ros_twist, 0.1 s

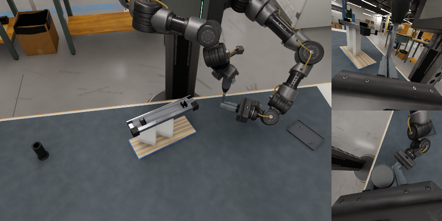R 436 208 296, -37 38 -85, 71 70 1, 37. L 440 214 128, -26 -97 -1, -97 26 0, 3. Base. Camera 1267 30 1099, -62 -6 -78, -10 99 1

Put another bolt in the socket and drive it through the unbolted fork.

right_twist: {linear: {x: 0.000, y: 0.000, z: 0.000}, angular: {x: 0.00, y: 0.00, z: 0.00}}
right_gripper: {position: 0.027}
left_twist: {linear: {x: 0.004, y: 0.002, z: 0.008}, angular: {x: 0.00, y: 0.00, z: 0.00}}
left_gripper: {position: 0.005}
cmd_vel: {linear: {x: 0.000, y: 0.000}, angular: {z: 0.00}}
